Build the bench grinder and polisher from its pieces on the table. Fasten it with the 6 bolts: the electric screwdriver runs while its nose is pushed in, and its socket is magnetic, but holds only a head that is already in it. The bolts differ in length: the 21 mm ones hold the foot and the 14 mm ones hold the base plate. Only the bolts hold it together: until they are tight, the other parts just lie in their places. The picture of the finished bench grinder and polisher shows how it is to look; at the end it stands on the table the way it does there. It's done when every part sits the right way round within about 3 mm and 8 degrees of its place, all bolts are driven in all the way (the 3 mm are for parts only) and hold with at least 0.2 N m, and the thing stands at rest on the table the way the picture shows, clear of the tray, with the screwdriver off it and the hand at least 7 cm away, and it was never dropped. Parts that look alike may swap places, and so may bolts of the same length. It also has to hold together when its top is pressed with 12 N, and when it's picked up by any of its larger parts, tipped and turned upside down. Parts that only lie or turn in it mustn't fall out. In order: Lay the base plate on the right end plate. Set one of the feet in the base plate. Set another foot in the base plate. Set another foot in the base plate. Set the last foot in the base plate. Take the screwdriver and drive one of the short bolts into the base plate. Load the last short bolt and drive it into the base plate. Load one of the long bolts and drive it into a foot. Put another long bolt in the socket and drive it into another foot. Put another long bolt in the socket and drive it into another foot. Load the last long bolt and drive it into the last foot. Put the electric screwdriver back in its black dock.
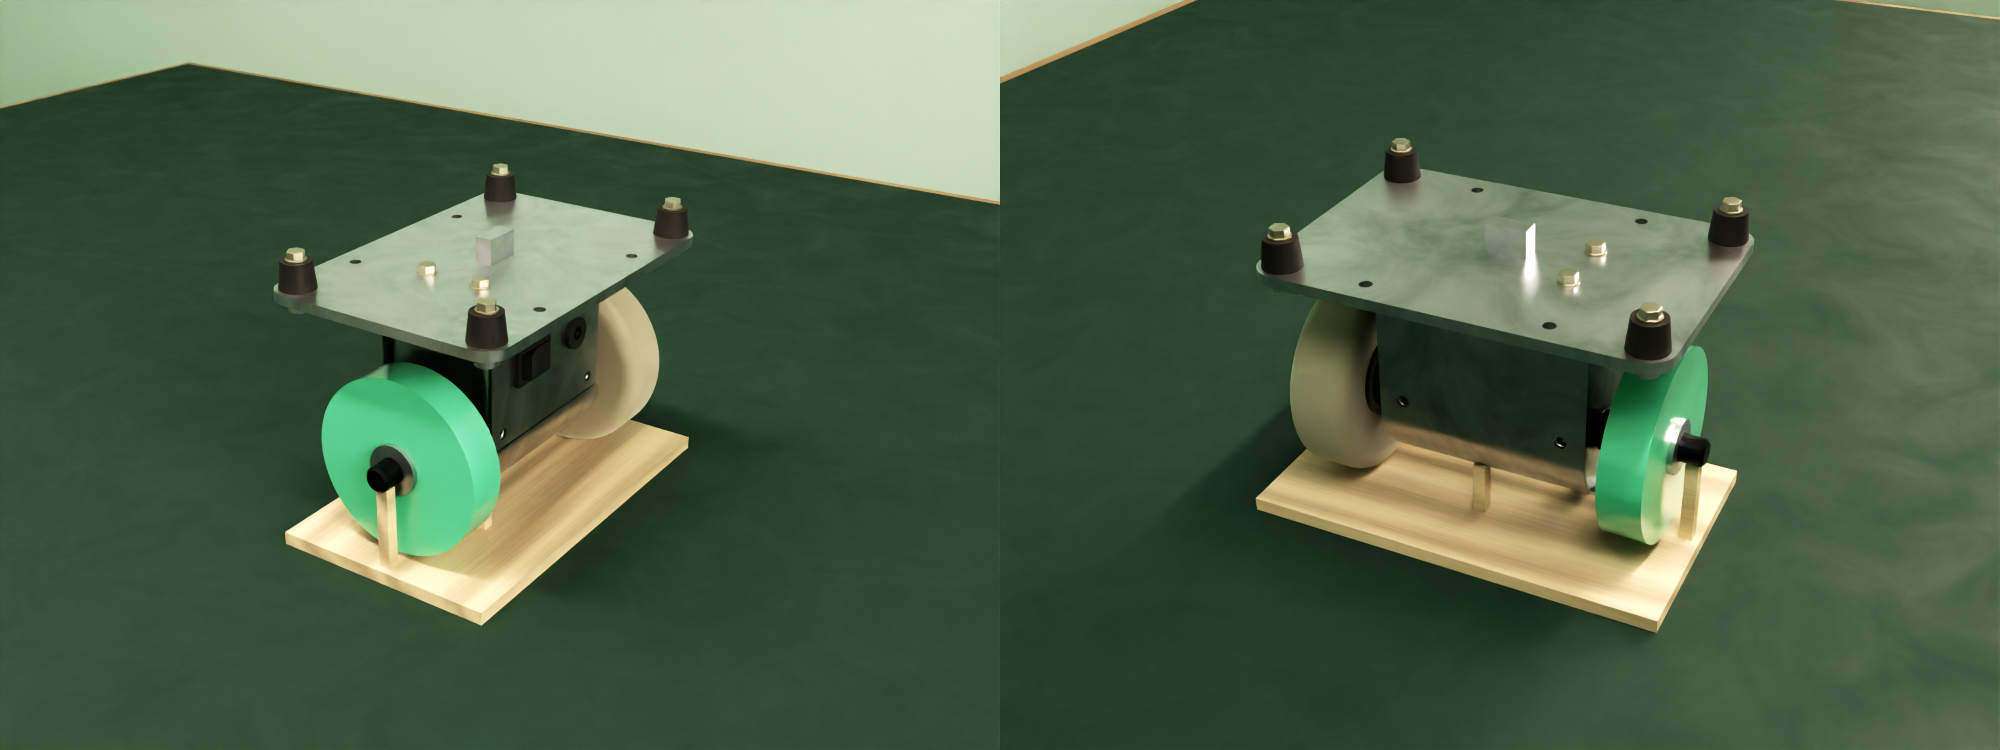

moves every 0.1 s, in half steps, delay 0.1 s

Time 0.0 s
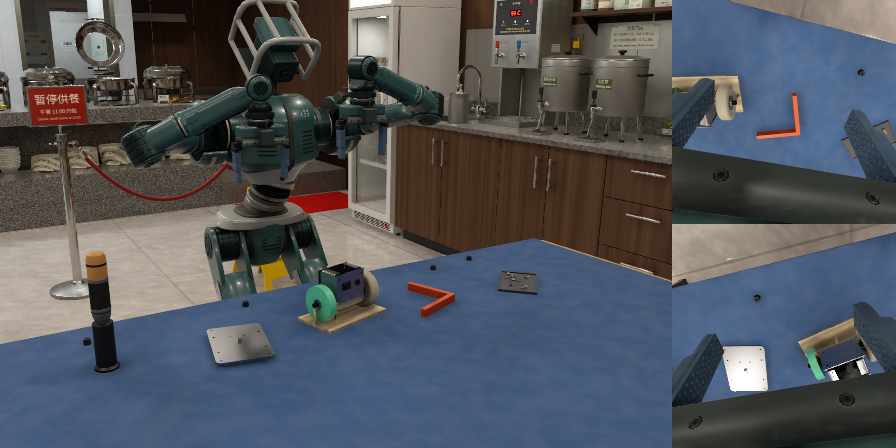C515 R455576634500600500587500550110e389554623 L517566659500600500587500549110e565539709

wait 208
R500496500 L500496500
R500482500e500482500 L500482500e500482500
R500464500e500464500 L500464500e500464500
R500456500e500454500 L500456500e500454500
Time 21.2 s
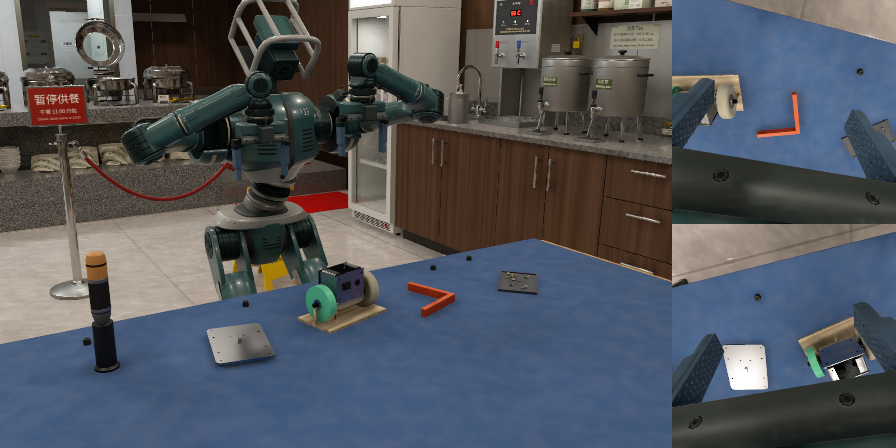C515 R455573634500600500587500550110e389553623 L517563659500600500587500549110e565538709

R500460500e500456500 L500458500e500456500
R500468500 L500468500
R500484500 L500484500
hold
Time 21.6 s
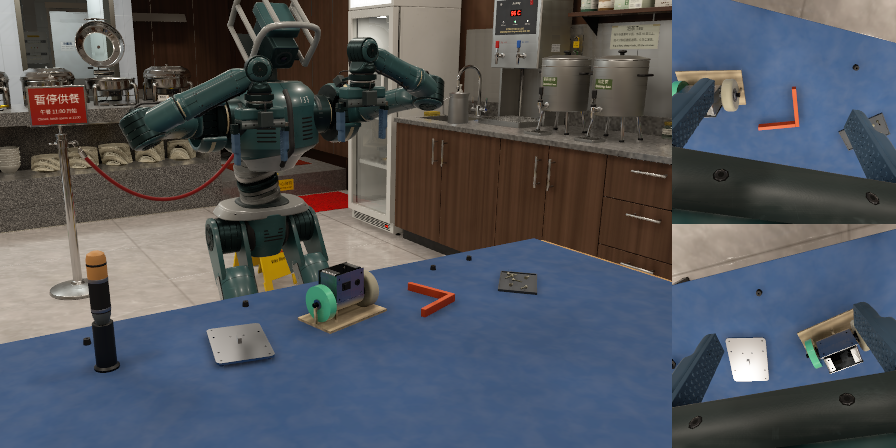C515 R455565634500600500587500550110e389544623 L517555659500600500587500549110e565529709

hold
hold
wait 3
B505498500
B517493500
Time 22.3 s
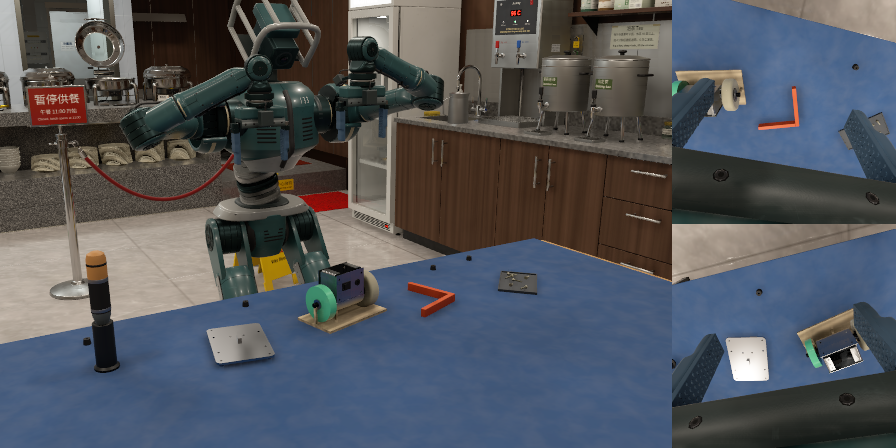C515 R455565634500600500587500550110e389544623 L517555659500600500587500549110e565529709

B531487500
B542482500
B549479499
B553478499
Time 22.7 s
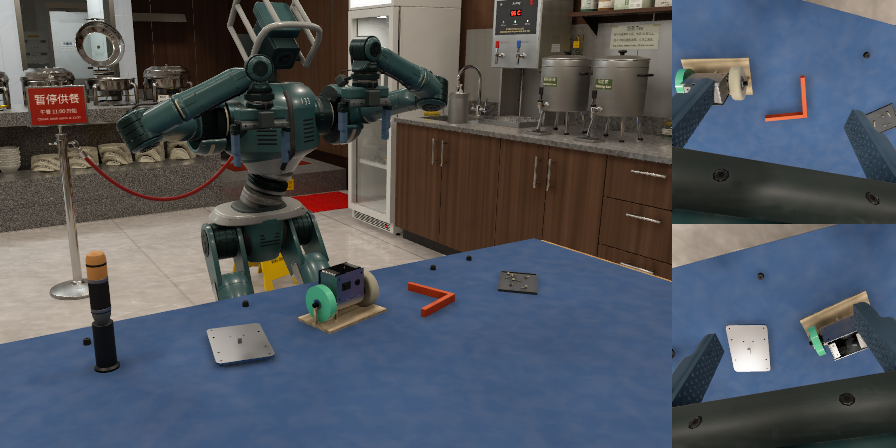C515 R457565622500600500587500550110e391544610 L519555646500600500587500549110e566529696

B553479500
B549480500
B540483500
B529488500
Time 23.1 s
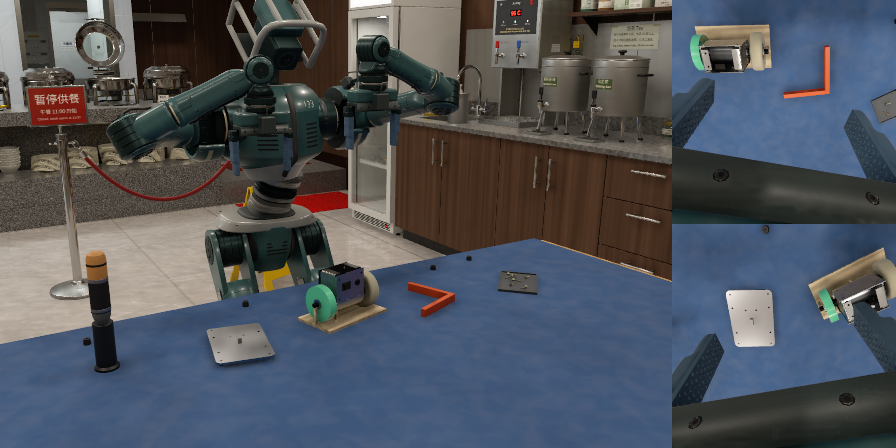C515 R460565596500600500587500549110e394544586 L522555621500600500587500549110e569529671

B516493500
hold
hold
hold
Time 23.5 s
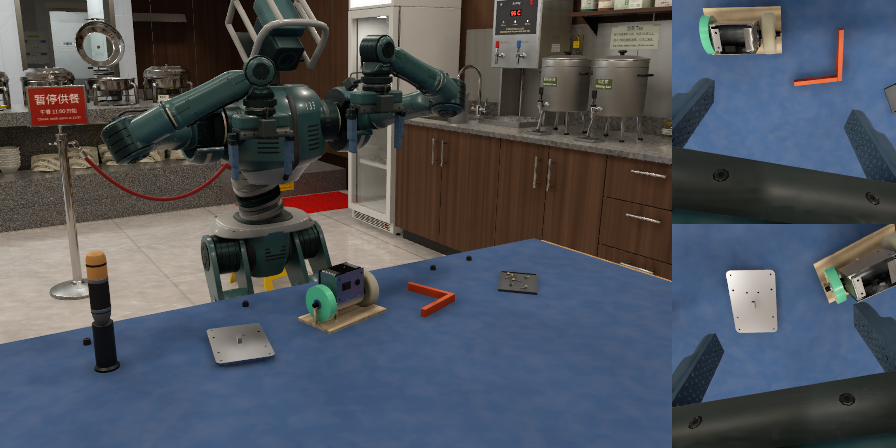C515 R461565587500600500587500549110e395544576 L523555612500600501587500549110e570529662

hold
hold
hold
hold
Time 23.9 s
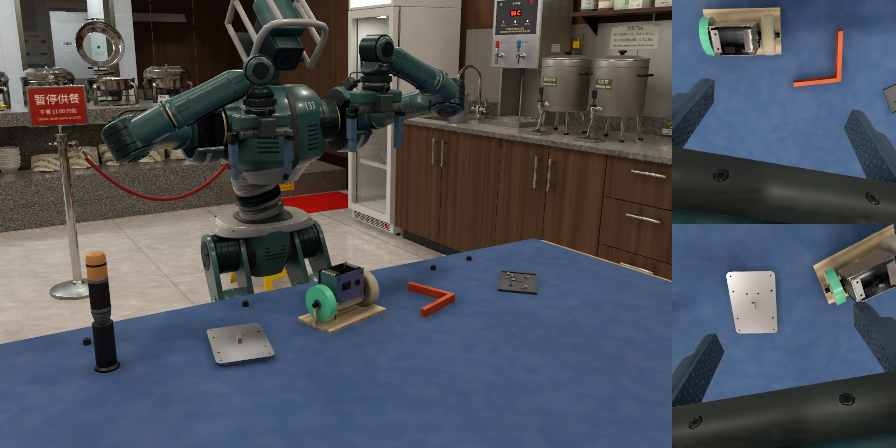C515 R461565588500600500587500549110e395544577 L523555613500600500587500549110e570529662

hold
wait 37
R499500496500506500500
R497502494500514500500e490488504
R495506488500524500500e480476507
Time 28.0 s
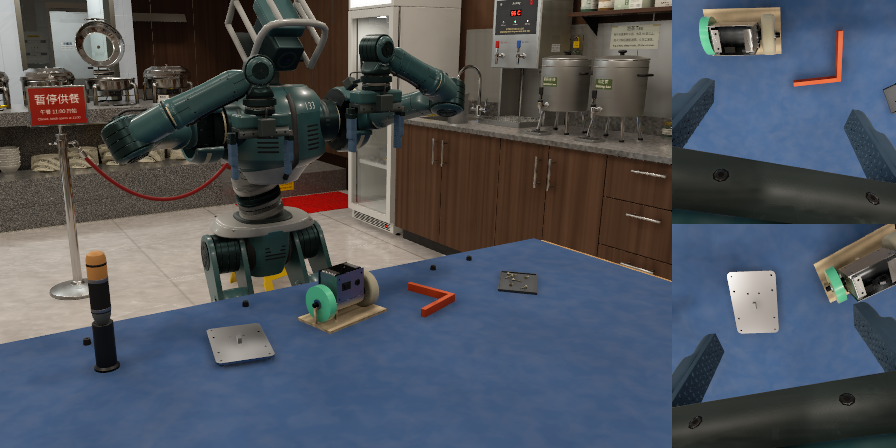C515 R461565587500600500588500547110e395544577 L523555613500600500587500549110e570529662

R494512484500534500494e471470510
R493520480500544500500e468466512
R490528477500552500479e467468514
R490530477500552500500
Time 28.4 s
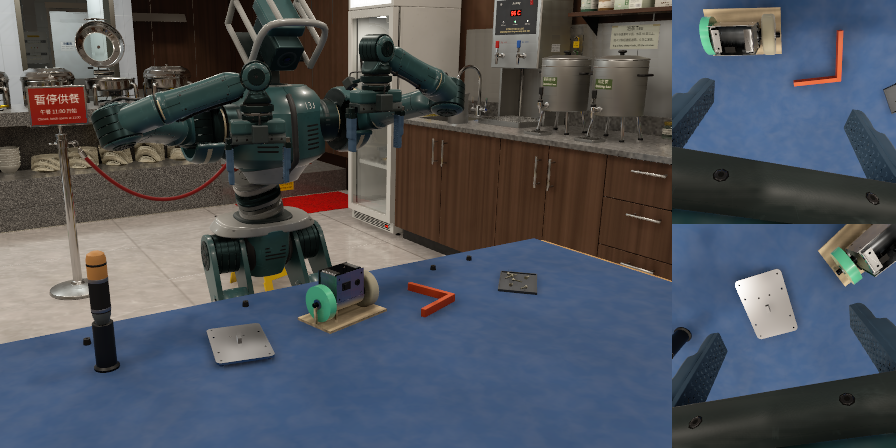C515 R459569584499600500598500519099e389538579 L523555613500600500587500549110e570529662

R493530480499548499474
R494528484500540500500
R495522488500532500474
R496518493500526500500
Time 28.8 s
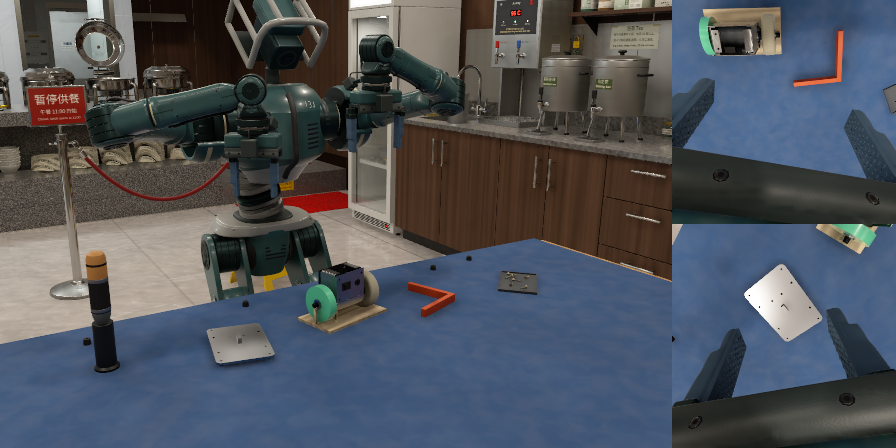C515 R458575579500600500599501485065e385537580 L523555612500600500587500549110e571529662

R496516493500520500474
R496514493500518500500e493498504
R497512494500518500481
R499512493499518499500
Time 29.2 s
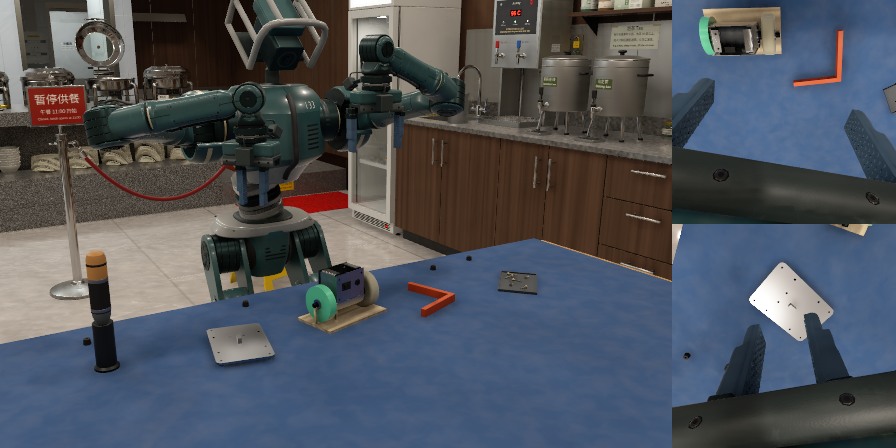C515 R457579578500600501595500469030e384538581 L523555613500600500587500549110e570529662

R499514493500520500500
R496518490500526500500
R495522486500534500500
R494530484500542500500
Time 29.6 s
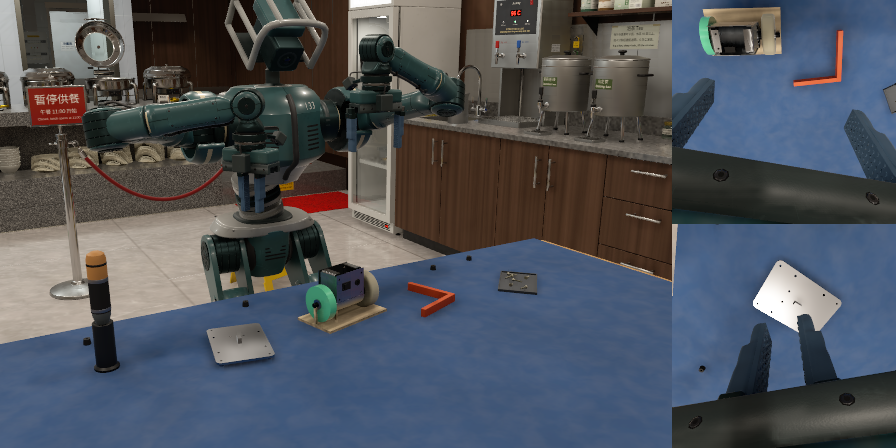C515 R456582576500600500588500453024e383539581 L523555613500600500587500549110e570529662

R494536484500548500500
R494540481500554500500
R493542480500560500500
R491544478500562500500
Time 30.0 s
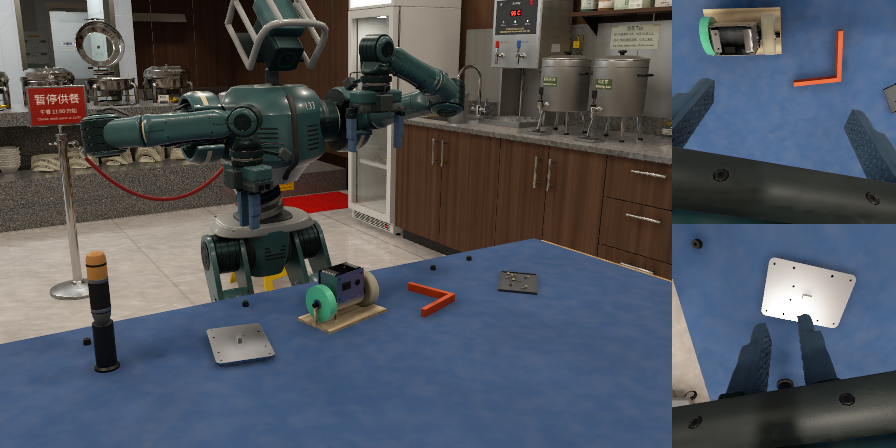C515 R455590572500600501563501423024e381542581 L523555613500600500587500549110e570529662

R491544478500562500500
R493546480500562500500e494510503
R491546481499562501500
R492546483497560500500
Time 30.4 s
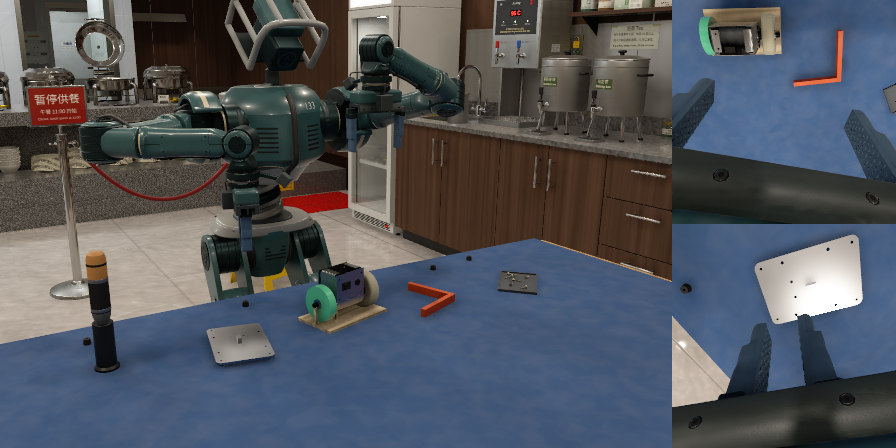C515 R453600567500600501520501402024e380546582 L523555613500600500587500549110e570529662

R494546481499562499500
R495546480500562500500
R493546480500562500500
R492546483500562500500
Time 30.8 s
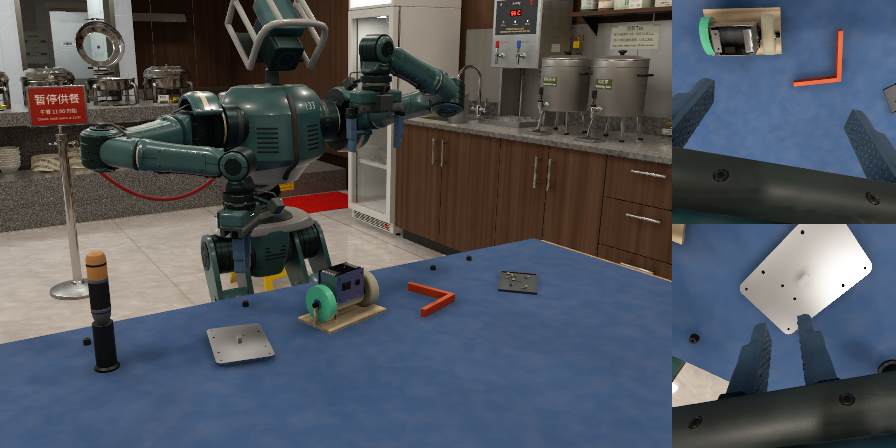C515 R452611563500600500474500404024e380549582 L523555613500600500587500549110e570529662

R494546484500562500500
R495546486500562500500
R495546486499560499500e504512499
R495546486497560500500
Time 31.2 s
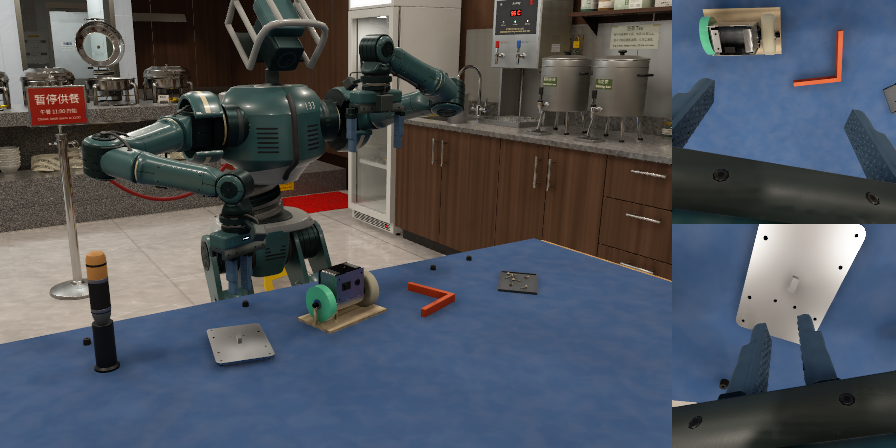C515 R451621560500600501432500427024e380553582 L523555613500600500587500549110e570529662

R496542487499558501500
R496538490500548500500
R496532493500538500500
R497522497500528500500
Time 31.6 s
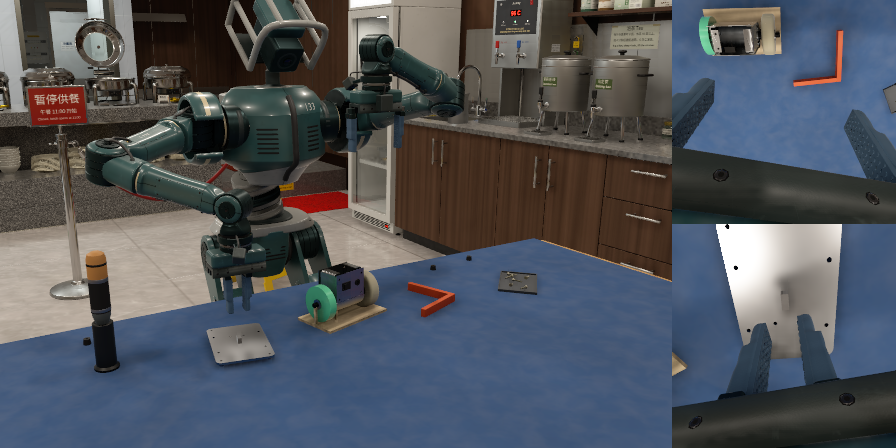C515 R450630557500600500409500459024e381557582 L523555613500600500587500549110e570529662

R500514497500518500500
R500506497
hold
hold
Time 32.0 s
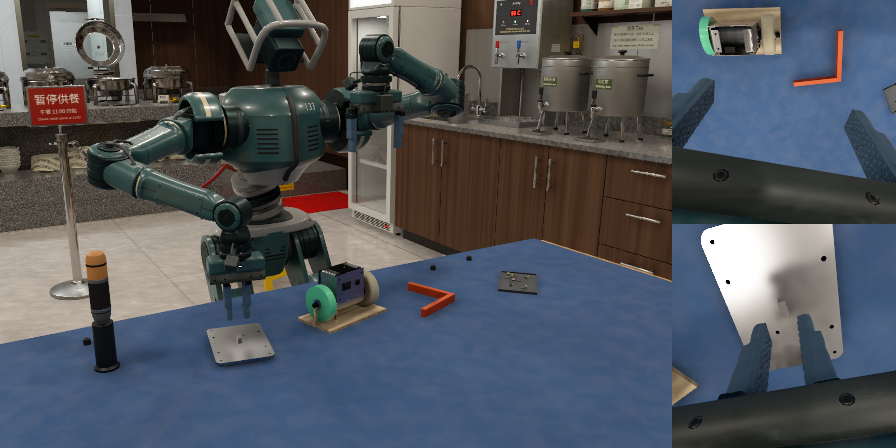C515 R450633556500600500405500470024e382558582 L523555613500600500587500549110e570529662

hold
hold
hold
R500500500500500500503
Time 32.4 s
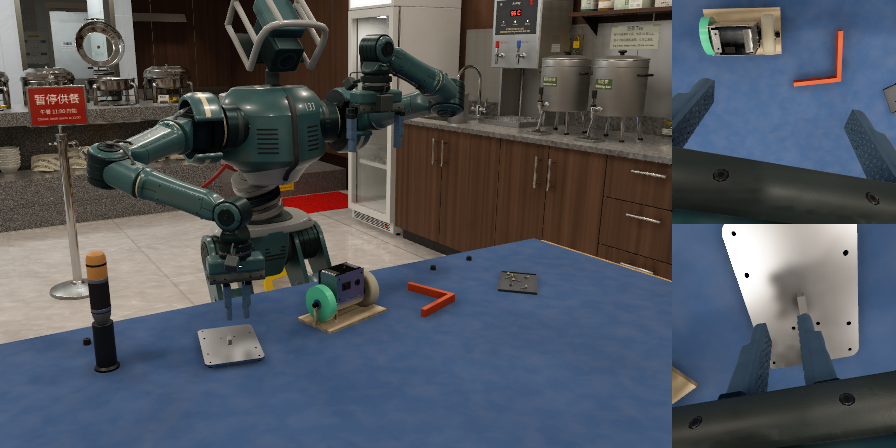C515 R449633556499600500405500469024e382558582 L523555613500600500587500549110e570529662

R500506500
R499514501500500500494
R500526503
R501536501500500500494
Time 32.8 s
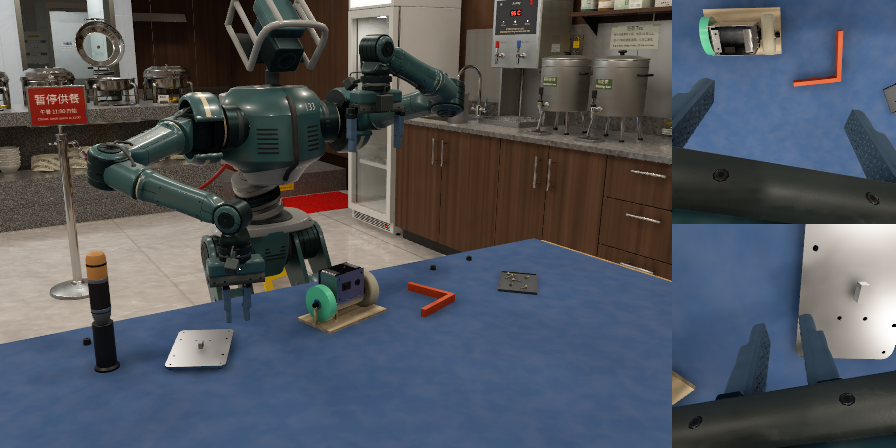C515 R449635557499600500405500469022e382559582 L523555613500600500587500549110e570529662

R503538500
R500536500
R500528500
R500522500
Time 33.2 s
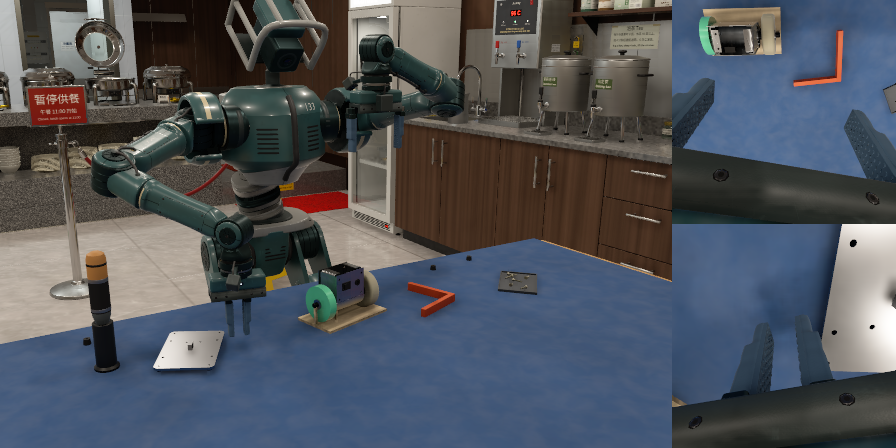C515 R450643557499600500405500469020e384562582 L523555613500600500587500549110e570529662

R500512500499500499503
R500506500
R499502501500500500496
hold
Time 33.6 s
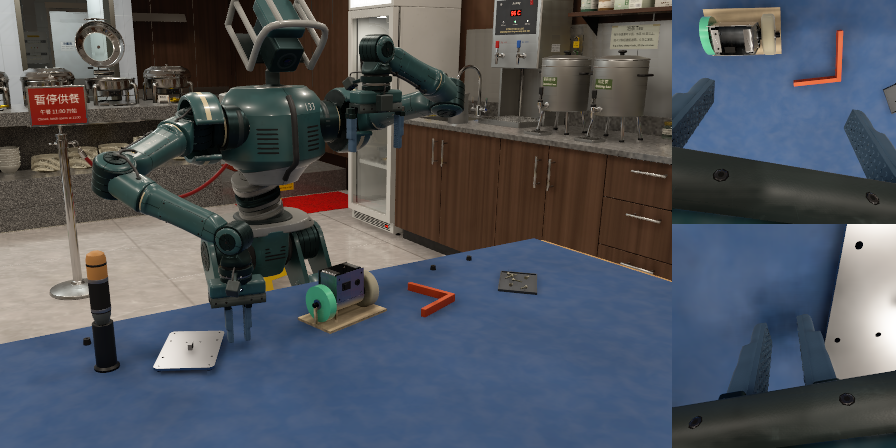C515 R450645557500600500405500469023e384563582 L523555613500600500587500549110e570529662

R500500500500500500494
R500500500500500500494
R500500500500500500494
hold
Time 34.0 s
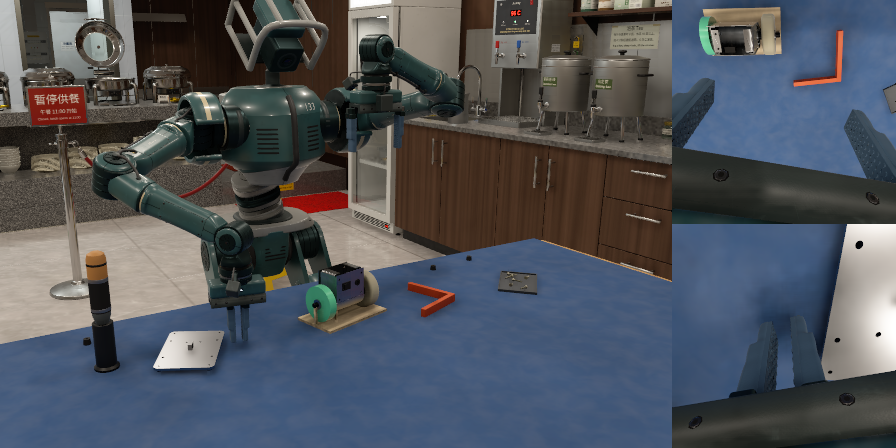C515 R450645557500600500405500469009e384563582 L523555613500600500587500549110e570529662

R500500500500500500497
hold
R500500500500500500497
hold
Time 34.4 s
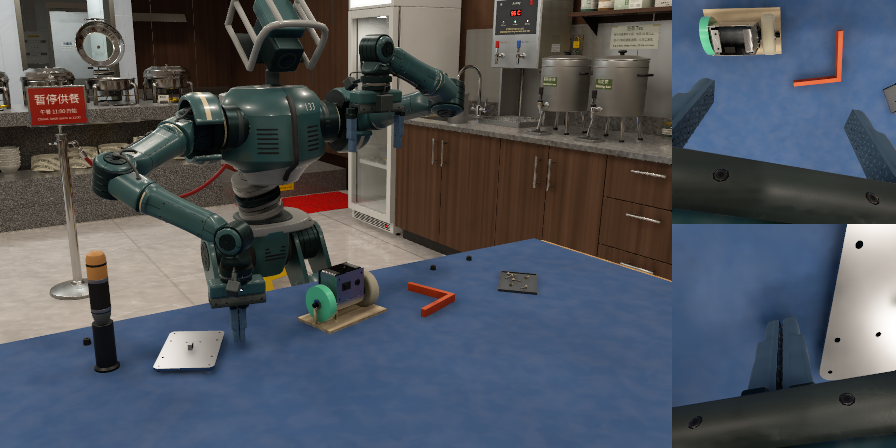C515 R450645557500600500405500469000e384563582 L523555613500600500587500549110e570529662

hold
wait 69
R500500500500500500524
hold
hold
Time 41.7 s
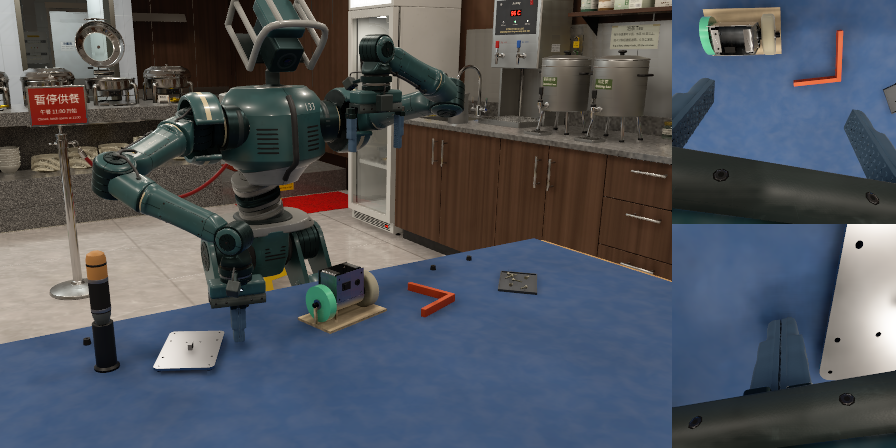C515 R450645557500600500405500469004e384563582 L523555613500600500587500549110e570529662

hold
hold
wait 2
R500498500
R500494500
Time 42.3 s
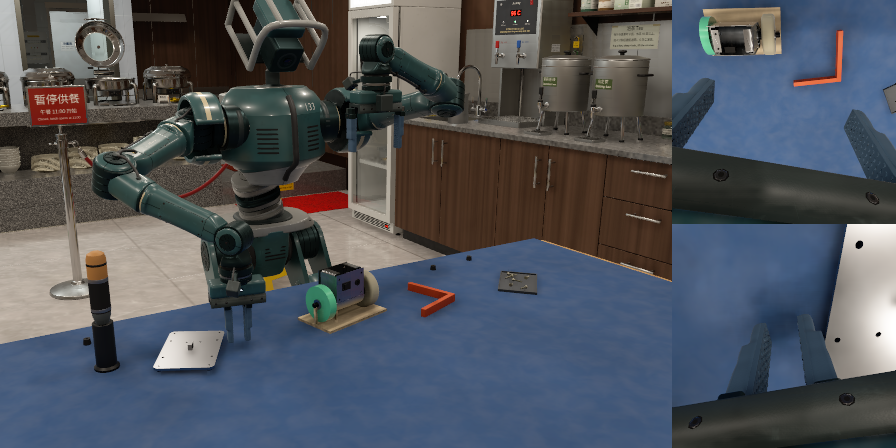C515 R450645557500600500405500469024e384563582 L523555613500600500587500549110e570529662

R497486500500502500500
R495476497500504500500
R486466494500506500500
R476458492500508500500e477474507
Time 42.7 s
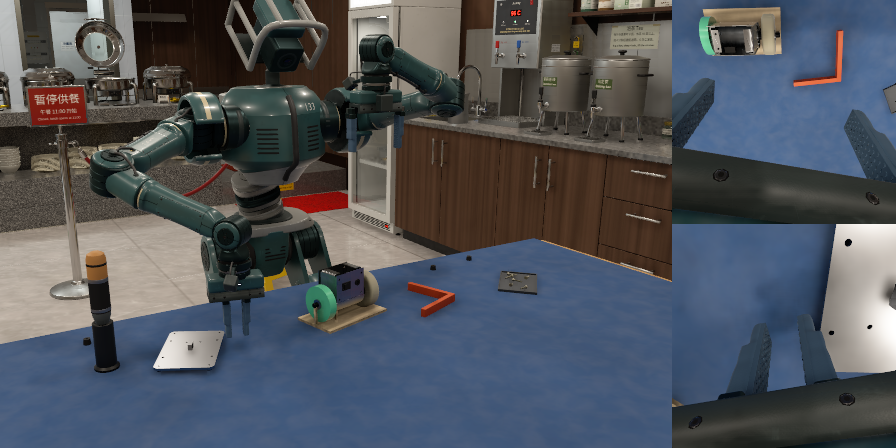C515 R449641556500600500404500471024e383562582 L523555613500600500587500549110e570529662

R462456491500512500500
R451458487500516500500
R441470483501520501500
R436480479500520500500
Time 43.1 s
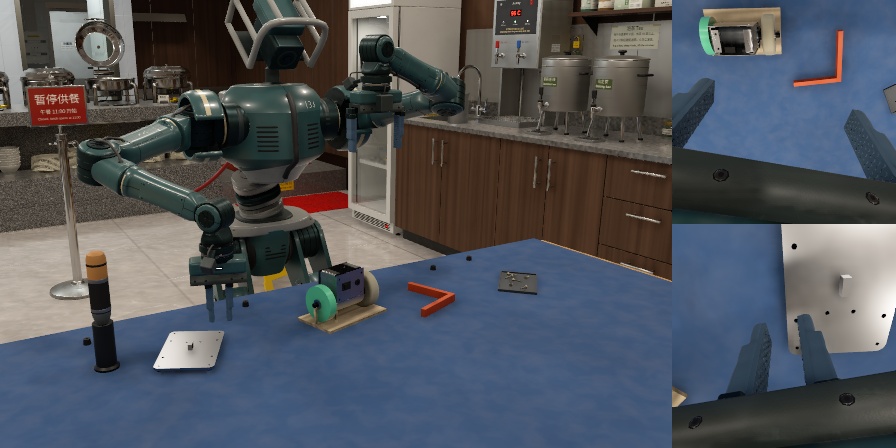C515 R439632554500600500402500481024e376557585 L523555613500600500587500549110e571529662

R441492483500518500500
R453504486500514500500
R467510487500510500500
R479510492500506500500
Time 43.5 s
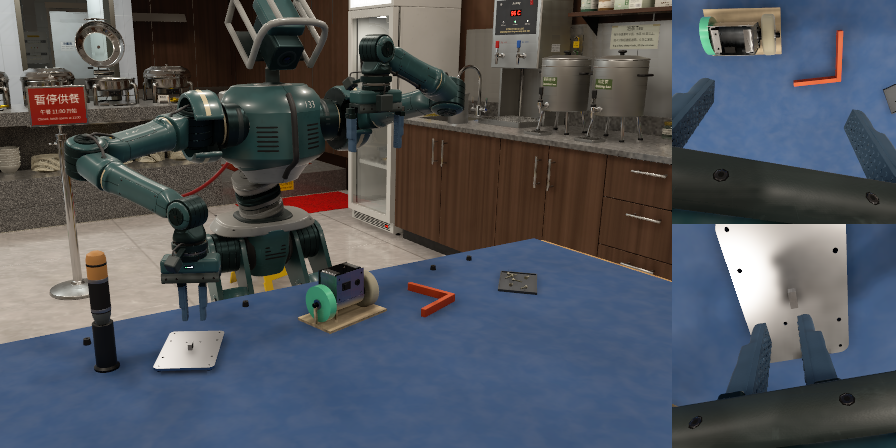C515 R428631550500600500400500494024e368555589 L523555613500600500587500549110e570529662

R489508497500504500500
hold
hold
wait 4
R500504500500500500503
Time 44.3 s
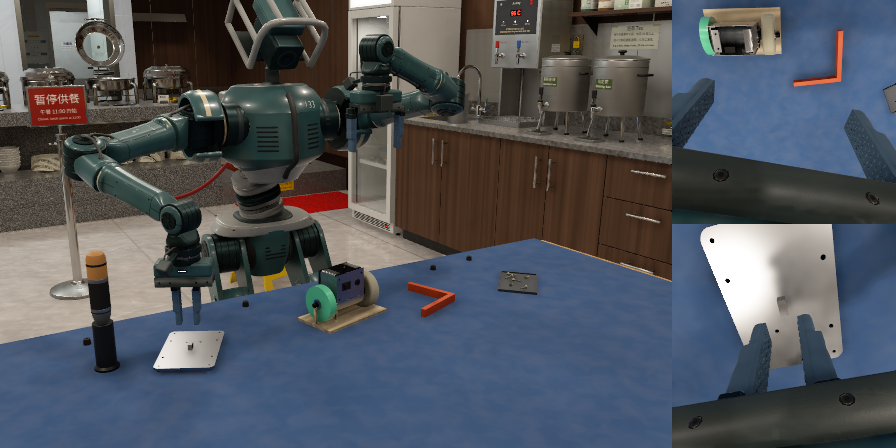C515 R426633549500600500400500496024e367555590 L523555613500600500587500549110e570529662

R500510500
R500522500500500500494
R501534499
R500540500501500501496
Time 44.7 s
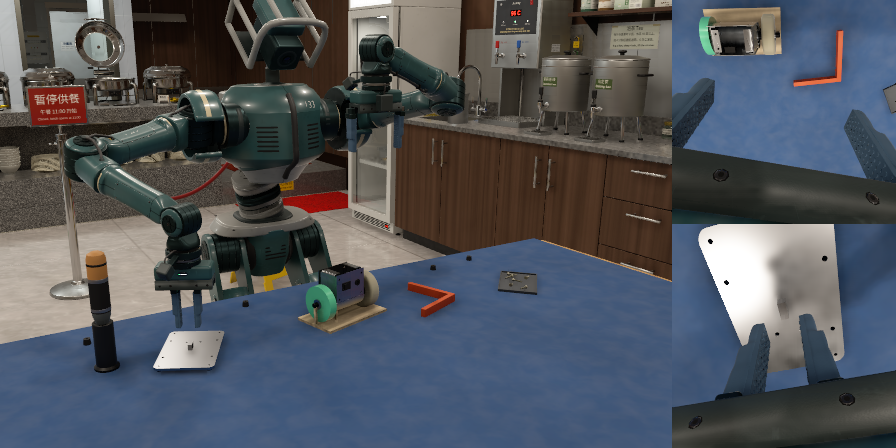C515 R426635549500600500400500496022e367556590 L523555613500600500587500549110e570529662

R501538501
R503532503
R500524500
R500516500
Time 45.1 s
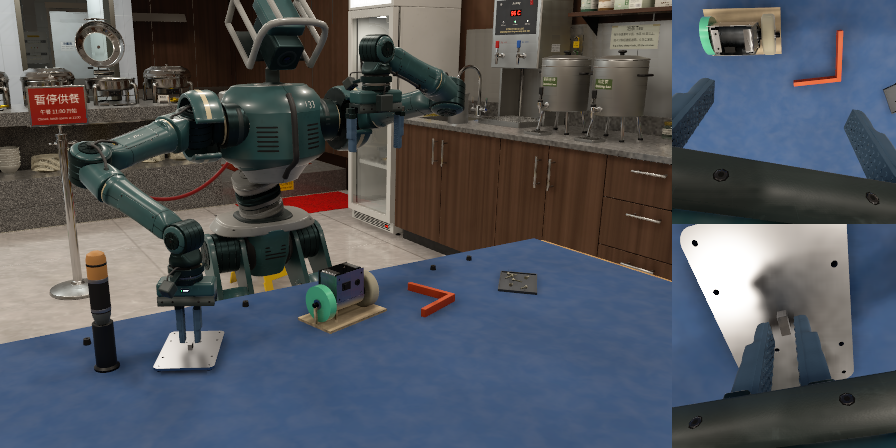C515 R426643549500600501400500496018e370559589 L523555613500600500587500549110e570529662

R500508500
R500504500
hold
hold
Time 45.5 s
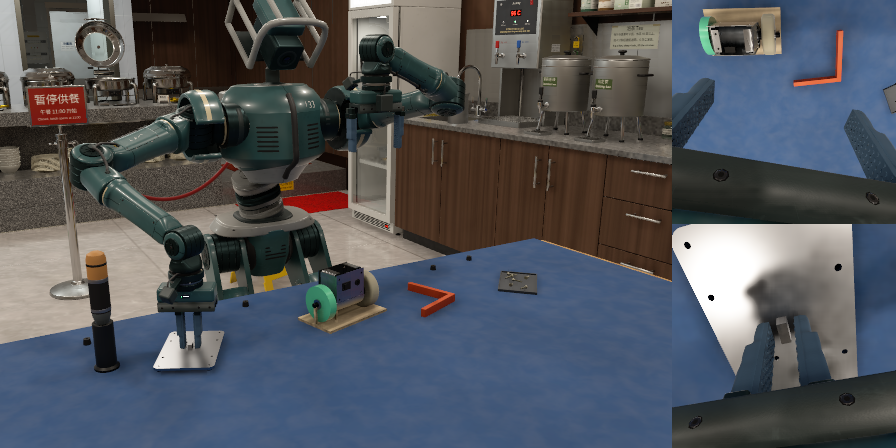C515 R426646549500600500400500496018e370560588 L523555613500600500587500549110e570529662

R500498500500500500494
hold
R500500500499500499494
R500500500499500499496
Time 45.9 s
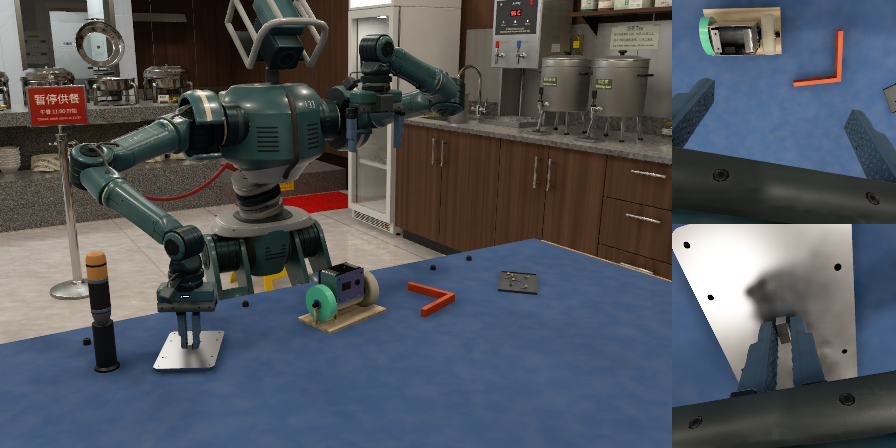C515 R426645549499600500400500496012e370560588 L523555613500600500587500549110e570529662

R500500500500500500497
hold
hold
R500500500500500500497
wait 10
R500494500 L505502506500496500500
R500486500 L509506513500490500500e510494518
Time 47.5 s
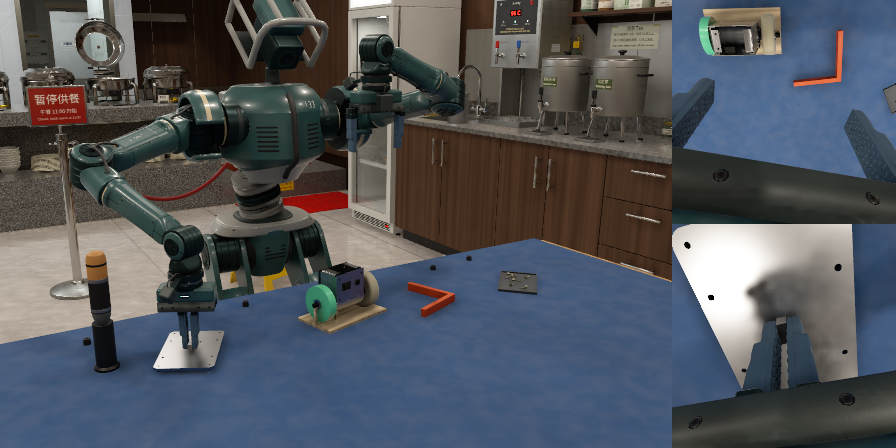C515 R426645549500600500400500496007e370560589 L523555613500600500587500549110e570529662

R503472500500498500500e494486500 L517514525500480500500e519484536
R501458501500494500500 L525522534500468500487e528476553
R504442504500486500500 L532534544500460500500e535476566
R511430509500476500500 L535544552500454500472e536490570
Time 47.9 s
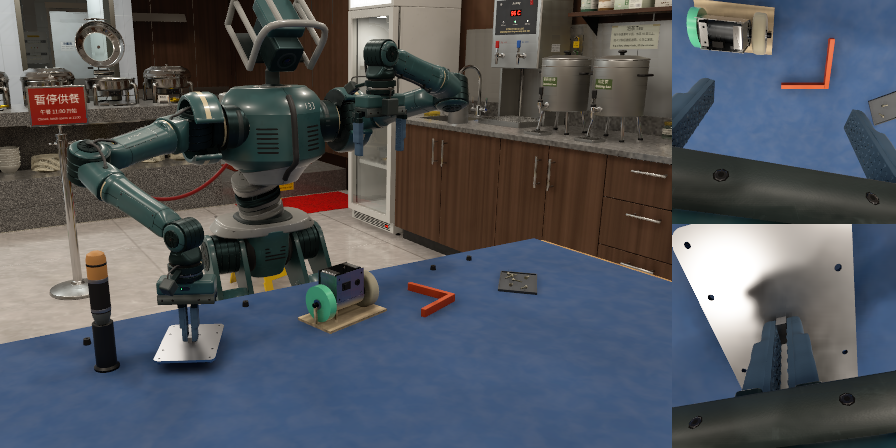C515 R426640549500600500400500494007e369557589 L526558617500600500579500562107e575526670

R521424511500464500500 L534546550500456500500
R530424516500456500500 L532544544500460500473
R543428524501448501500 L526538535501468501500
R555434531501444501500 L518530527501476501473
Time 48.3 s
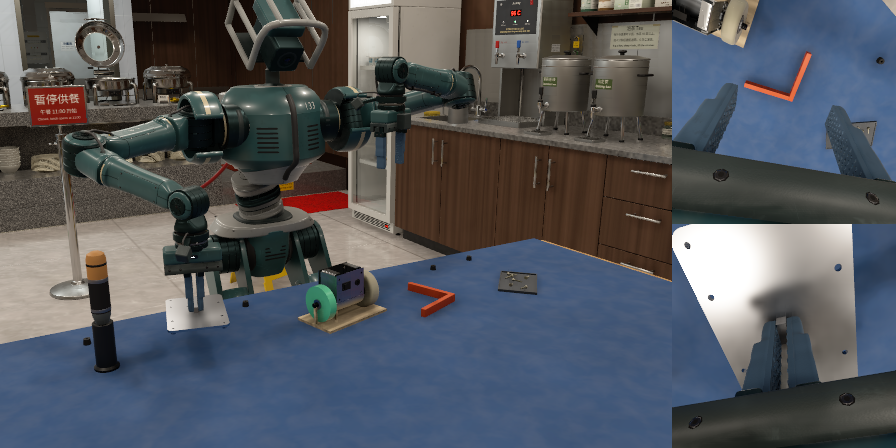C515 R430624552500600500405500469007e367553589 L533568628501600500554500584071e582527684

R565446536500442500500 L514524522500480500500
R570456539500442500500 L512520519500484500479
R573464542500442500500 L512518516500484500500
R575470545501442499500 L513518515500484500500
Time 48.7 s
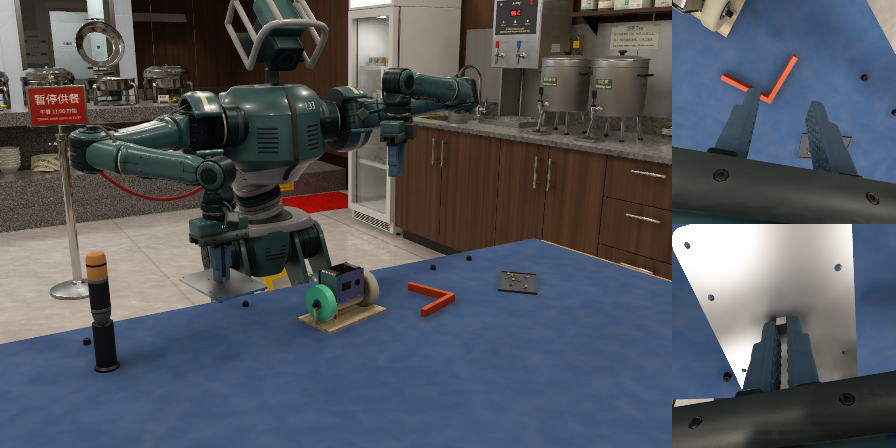C515 R444612560499600500428499431007e374550585 L537574633500600500540500592035e584530690

R577474547501442499500 L516524521500478500500
R580478547500442500500e565488474 L520534528500472500500e511510539
R582484547500442500500 L525546537500464500500
R585490550500444500500 L532556544500456500500
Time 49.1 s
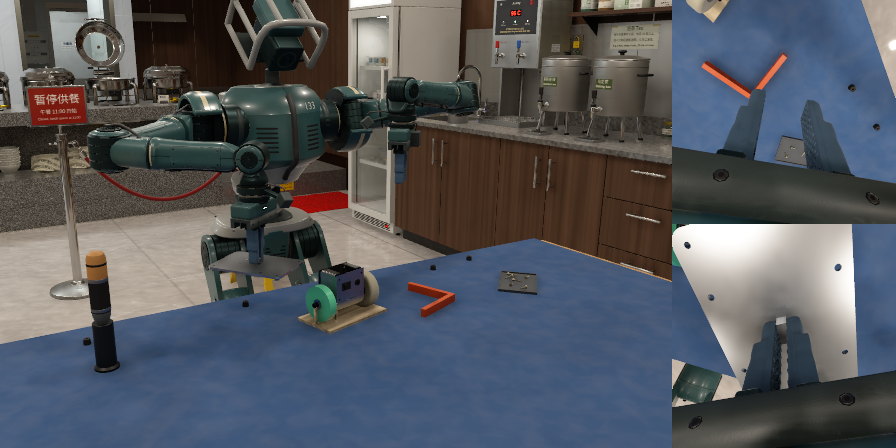C515 R461606570500600500465500406007e386549579 L540579638500600500524500597032e586532697

R584496549500444500500 L537566550500450500500
R581500546500442500500 L541572555500444500500
R581506546501442499500 L541574558500440500500
R580512547501442499500 L541572558500440500500
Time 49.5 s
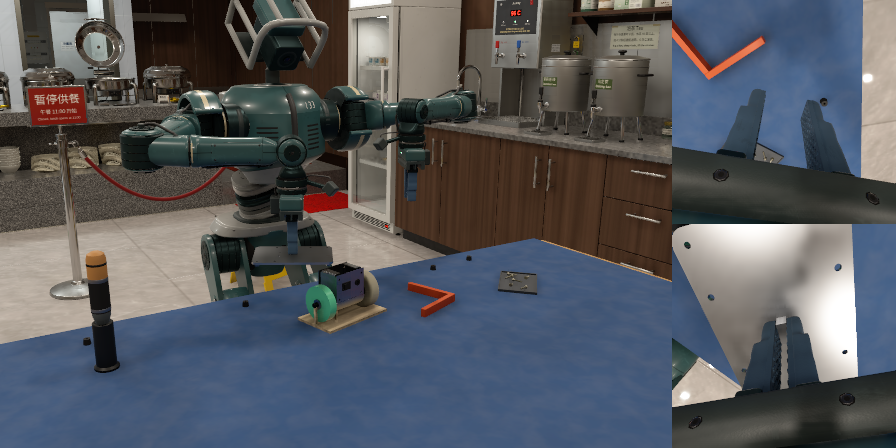C515 R479605581499600500509500400007e405549575 L548594649500600500486500599032e588540712

R575518545500444500500 L541574558500442500500
R570526542499446499500e576506507 L539580559500442500500
R558528534500454497500 L538582557501440499500e480518571
R542526526500462500500 L538580555501440499500
